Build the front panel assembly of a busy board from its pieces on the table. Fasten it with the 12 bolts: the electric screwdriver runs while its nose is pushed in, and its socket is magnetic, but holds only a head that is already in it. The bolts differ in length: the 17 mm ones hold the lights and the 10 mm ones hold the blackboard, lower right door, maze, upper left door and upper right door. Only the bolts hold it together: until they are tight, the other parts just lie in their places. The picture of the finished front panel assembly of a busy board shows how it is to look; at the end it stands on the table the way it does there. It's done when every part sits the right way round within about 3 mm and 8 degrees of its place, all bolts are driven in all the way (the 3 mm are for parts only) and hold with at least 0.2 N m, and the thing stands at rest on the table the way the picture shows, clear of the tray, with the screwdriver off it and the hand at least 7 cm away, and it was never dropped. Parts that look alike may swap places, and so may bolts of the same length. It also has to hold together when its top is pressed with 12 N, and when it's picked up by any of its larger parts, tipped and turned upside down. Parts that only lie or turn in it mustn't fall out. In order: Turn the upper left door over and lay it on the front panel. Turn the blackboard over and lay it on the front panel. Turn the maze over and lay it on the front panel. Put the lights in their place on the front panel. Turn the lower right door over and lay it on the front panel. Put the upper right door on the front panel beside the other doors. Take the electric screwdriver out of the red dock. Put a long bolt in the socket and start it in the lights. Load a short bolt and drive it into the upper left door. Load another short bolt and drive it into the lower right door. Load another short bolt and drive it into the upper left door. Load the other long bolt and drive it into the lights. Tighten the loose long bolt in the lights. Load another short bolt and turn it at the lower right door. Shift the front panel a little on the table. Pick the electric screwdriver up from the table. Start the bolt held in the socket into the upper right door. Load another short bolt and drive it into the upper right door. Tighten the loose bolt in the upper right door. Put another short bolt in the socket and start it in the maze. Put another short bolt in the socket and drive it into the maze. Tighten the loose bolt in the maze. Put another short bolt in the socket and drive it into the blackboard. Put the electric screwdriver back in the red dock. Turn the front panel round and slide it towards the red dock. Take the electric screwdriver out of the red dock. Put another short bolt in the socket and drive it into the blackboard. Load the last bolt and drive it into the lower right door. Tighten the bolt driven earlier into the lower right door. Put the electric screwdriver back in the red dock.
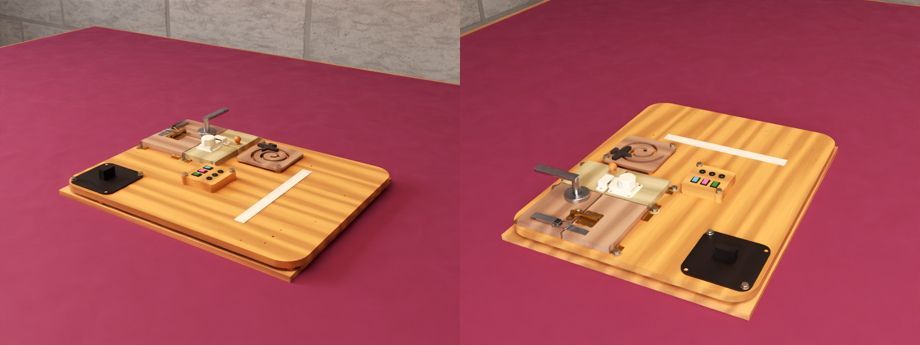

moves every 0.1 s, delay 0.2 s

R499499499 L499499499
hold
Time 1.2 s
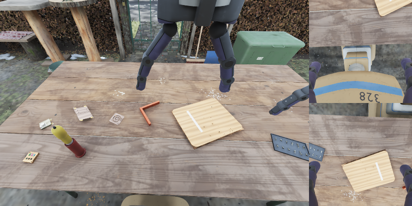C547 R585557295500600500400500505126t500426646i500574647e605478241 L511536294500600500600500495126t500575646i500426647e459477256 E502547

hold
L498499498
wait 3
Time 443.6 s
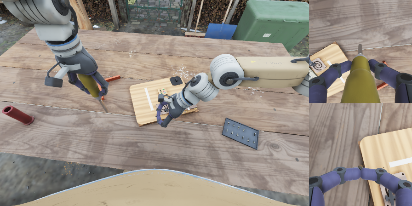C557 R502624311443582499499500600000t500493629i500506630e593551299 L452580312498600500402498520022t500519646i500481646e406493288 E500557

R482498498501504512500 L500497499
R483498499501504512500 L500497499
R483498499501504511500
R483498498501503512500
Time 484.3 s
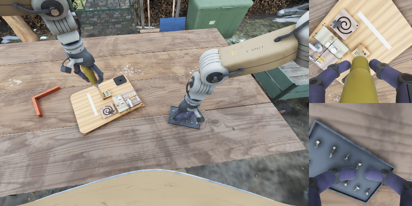C557 R530638317489599496406488469011t500486629i500514630e577532304 L434602344499600499402499520030t500522647i500476646e409512299 E500557

Li500498500
Li500497501
hold
L501500499
Li500499500
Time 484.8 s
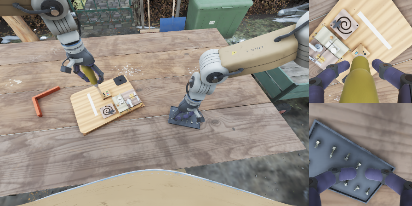C557 R530638317489599496406488469011t500486629i500514630e577532304 L434602344499600499402499520037t500527647i500474647e409512299 E500557

hold
hold
Lt500494500i500506500
Li500505500
Lt500494500i500505500
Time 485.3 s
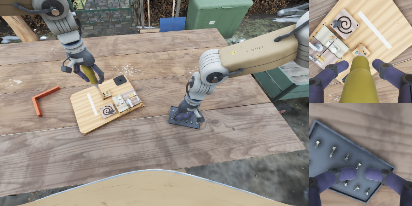C557 R530638317489599496406488469011t500486629i500514630e577532304 L434602344499600499402499520038t500527647i500473647e409512300 E500557

Lt500494500i500506500
Lt500498500
Lt500494498i500507498
Lt500482492i500524489
Lt500471485i500539478
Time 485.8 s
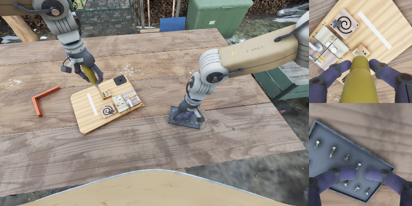C557 R530638317489599496406488469011t500486629i500514630e577532304 L434602344499600499402499520024t500520646i500480647e409512300 E500557

Lt500468482i500543473
Li500543473
L500500498
Lt500469483
hold
hold
hold
hold
hold
hold
hold
hold
hold
hold
hold
hold
hold
hold
hold
hold
Li500544473
hold
hold
hold
hold
hold
hold
Lt500469484
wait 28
R501501499
R501503498
R501504498
R500504499501500500500
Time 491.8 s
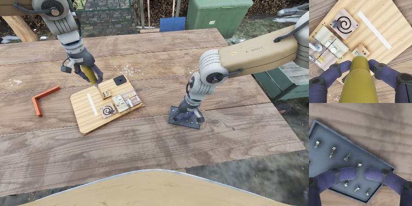C557 R530639317489599496406488469011t500486629i500514630e577533304 L434602344499600499402499520022t500519646i500480646e409512299 E500557

R500503500
R500502499
R500502499 Li500544472
R501502499
